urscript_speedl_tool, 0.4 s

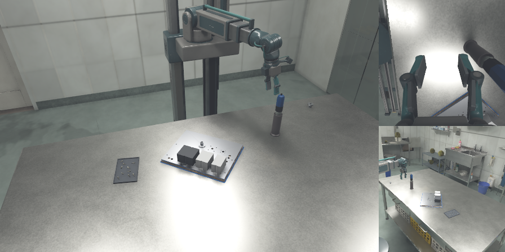R 372 646 1226, 15 99 1, 39 -5 -92, 50. Base. Camera 831, -2 57 82, 100 4 0

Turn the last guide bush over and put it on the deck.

speedl(in_tool([0.210, -0.019, 0.094, 0.09, 0.36, -0.35]), a=5)
rq_move(123)
set_base([0.000, 0.000, 0.000])
